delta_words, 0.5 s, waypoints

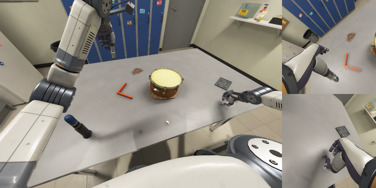R 585 535 404, 1 100 0, 29 0 96, 14, tips 17 26 107, 17 67 108, 6 43 74, -10 41 66, -22 39 59. L -143 206 474, 0 100 0, 30 0 -95, 96, tips 15 12 123, 21 -106 124, 4 -106 125, -13 -107 122, -28 -104 102. Base. Head -17 48. Camera 553, 0 74 67, 100 0 0

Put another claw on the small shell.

R right 3 down 14 away 12 tipaway 0 close 1i500499500r500500500l500500500 L right 0
